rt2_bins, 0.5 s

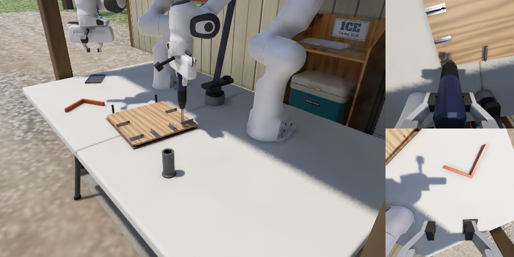R 442 -370 266, 0 1 -100, 77 -64 0, 40. L 293 113 211, 1 0 -100, -28 -96 0, 34. Camera 945 966 587, -56 -67 -48, -77 64 0

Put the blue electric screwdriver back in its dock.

0 128 128 128 128 128 128 129 129 127 138 129 128 144 255
